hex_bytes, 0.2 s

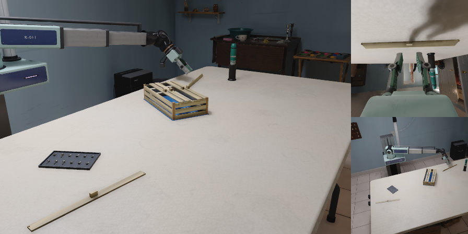R 65 384 1755, 67 71 -24, 33 1 94, 34. Base. Camera 449, 0 35 94, 100 1 0

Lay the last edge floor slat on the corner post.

83F805831800800800A61800800800
